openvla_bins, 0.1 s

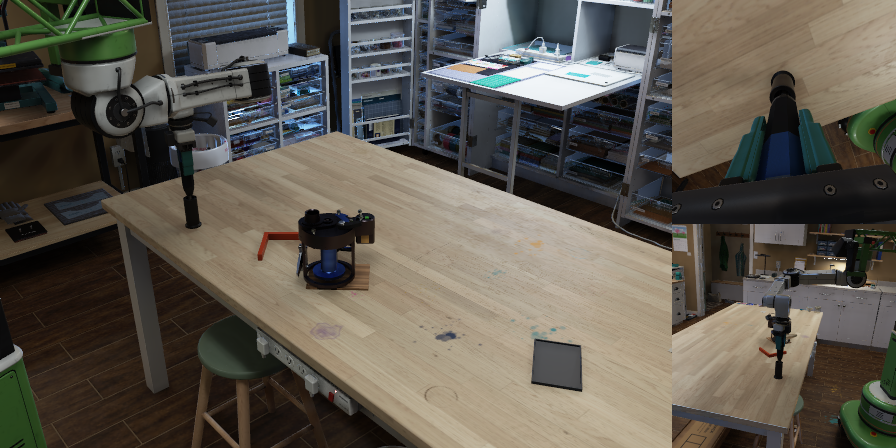R -425 -158 1957, 2 90 44, 45 39 -81, 32. Base. Camera 896, -2 -90 -44

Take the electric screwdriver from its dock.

128 119 124 128 128 128 0 128 128 128
